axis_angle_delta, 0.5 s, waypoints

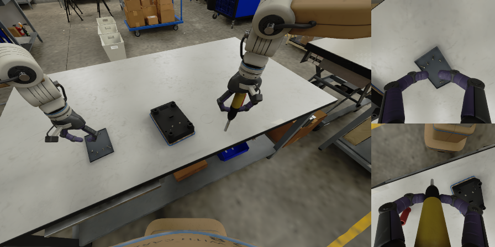R 466 -160 201, 0 6 -100, -7 100 6, 23, tips 0 -22 130, 0 18 130. L 411 373 97, -1 0 -100, 0 100 0, 17, tips 0 17 130, 0 -16 130. Base. Head 0 50. Camera 102 2 574, 64 0 -77, 0 -100 0

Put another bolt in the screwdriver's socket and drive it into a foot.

right position: -1.1 4.2 0.5; rotation: 0.96 0.00 -0.27 28.3; gripper: 0.9; thumb: 0.0 2.0 -1.2; index: 0.0 -2.9 -2.1
left position: -0.1 0.1 -6.1; rotation: 0.03 -0.59 0.81 0.6; gripper: 1.7; thumb: 0.0 0.0 0.0; index: 0.0 0.0 0.0
base: 0.0 0.0 0.0
